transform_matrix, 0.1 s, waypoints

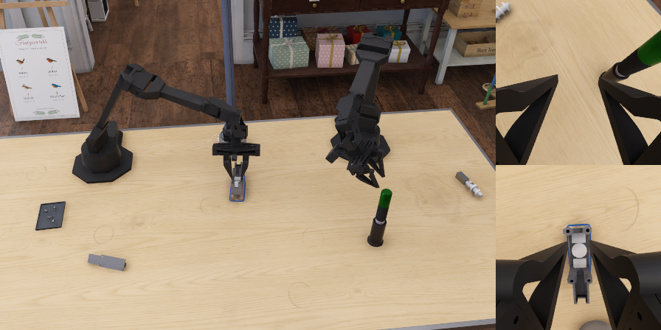R 270 -7 85, 24 -3 -97, -14 -99 -1, 26. L 419 401 161, 31 50 -80, 82 -57 -4, 50. Camera 1480 -94 1152, -76 8 -64, 10 99 0
right matrix: 0.959 -0.145 0.243 0.270 -0.143 -0.989 -0.026 -0.007 0.244 -0.009 -0.970 0.085; gripper: 0.026
left matrix: 0.479 0.820 0.314 0.419 0.648 -0.572 0.504 0.401 0.592 -0.038 -0.805 0.161; gripper: 0.050

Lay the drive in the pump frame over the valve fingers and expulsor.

right matrix: 0.957 -0.153 0.247 0.270 -0.150 -0.988 -0.031 -0.008 0.249 -0.007 -0.968 0.102; gripper: 0.027
left matrix: 0.157 0.982 0.105 0.402 0.874 -0.188 0.448 0.474 0.459 0.022 -0.888 0.143; gripper: 0.049
